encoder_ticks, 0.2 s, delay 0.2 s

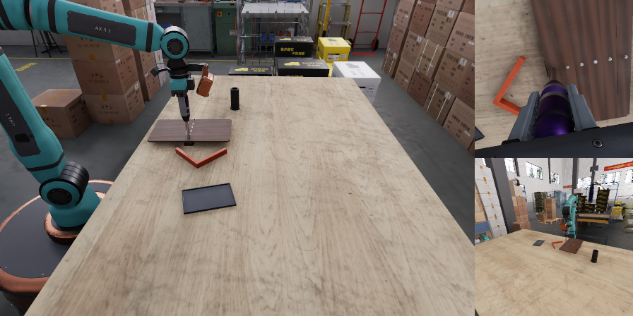R joints -3 -11 117 0 74 10, 536 24 140, 1 0 -100, 13 99 0, 33. Base. Camera 601 -898 572, 10 81 -58, 99 -14 -1
2016,1927,3376,2048,2887,2164,33,0,0,2048

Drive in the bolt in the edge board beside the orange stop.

2016,1932,3388,2048,2871,2164,0,0,0,2048
